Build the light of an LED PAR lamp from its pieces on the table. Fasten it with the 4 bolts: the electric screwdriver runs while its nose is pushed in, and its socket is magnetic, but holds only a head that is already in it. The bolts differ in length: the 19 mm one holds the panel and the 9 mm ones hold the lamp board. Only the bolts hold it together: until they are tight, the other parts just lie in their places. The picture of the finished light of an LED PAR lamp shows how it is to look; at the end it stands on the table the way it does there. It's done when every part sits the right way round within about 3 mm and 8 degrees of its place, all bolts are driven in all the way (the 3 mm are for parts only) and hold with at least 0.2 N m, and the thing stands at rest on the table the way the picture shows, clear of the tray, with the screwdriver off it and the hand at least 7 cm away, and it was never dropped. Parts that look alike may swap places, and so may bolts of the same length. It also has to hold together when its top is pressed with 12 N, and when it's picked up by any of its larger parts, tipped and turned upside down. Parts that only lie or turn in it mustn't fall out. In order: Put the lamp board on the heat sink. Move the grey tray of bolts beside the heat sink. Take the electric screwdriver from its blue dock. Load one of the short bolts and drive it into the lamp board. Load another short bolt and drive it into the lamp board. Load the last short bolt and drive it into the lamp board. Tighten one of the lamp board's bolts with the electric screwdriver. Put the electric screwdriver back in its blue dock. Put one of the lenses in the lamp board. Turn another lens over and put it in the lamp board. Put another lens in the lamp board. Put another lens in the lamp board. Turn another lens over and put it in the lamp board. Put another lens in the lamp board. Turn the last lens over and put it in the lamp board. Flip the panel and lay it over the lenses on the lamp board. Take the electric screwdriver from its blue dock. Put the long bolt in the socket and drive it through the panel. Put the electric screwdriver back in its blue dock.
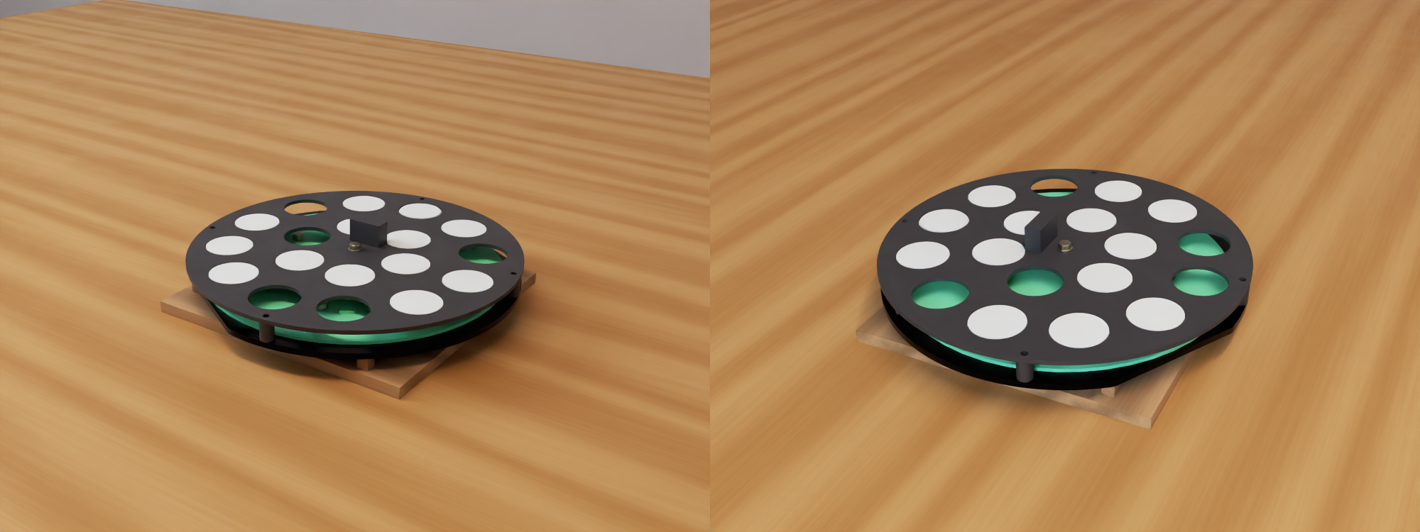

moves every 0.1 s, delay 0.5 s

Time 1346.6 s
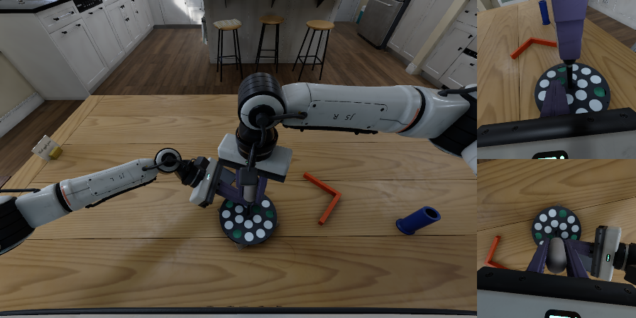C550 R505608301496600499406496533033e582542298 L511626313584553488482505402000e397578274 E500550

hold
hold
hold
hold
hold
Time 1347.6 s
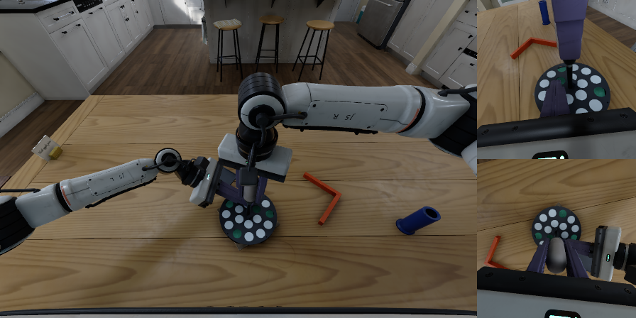C550 R505608301496600499406496533033e582542298 L511626313584553488482505402000e397578274 E500550

hold
hold
hold
hold
hold
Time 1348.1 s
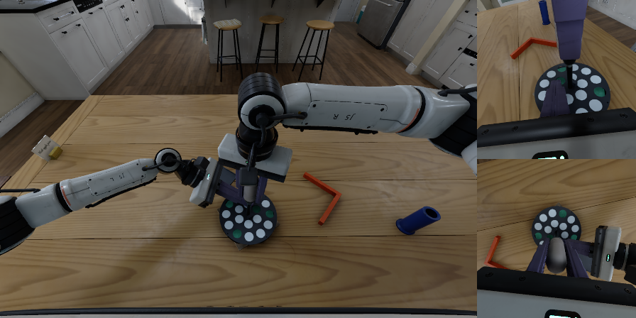C550 R505608301496600499406496533033e582542298 L511626313584553488482505402000e397578274 E500550

hold
hold
hold
hold
hold
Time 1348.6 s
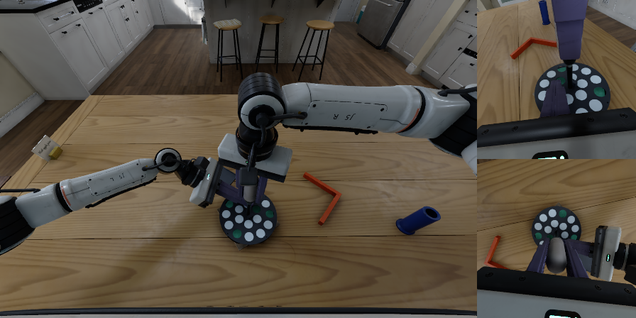C550 R505608301496600499406496533033e582542298 L511626313584553488482505402000e397578274 E500550

hold
hold
hold
hold
hold
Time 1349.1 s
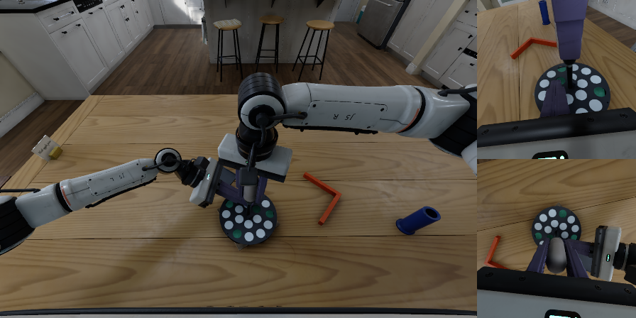C550 R505608301496600499406496533033e582542298 L511626313584553488482505402000e397578274 E500550

hold
R501502501
R501497501
R501493501
R501491501
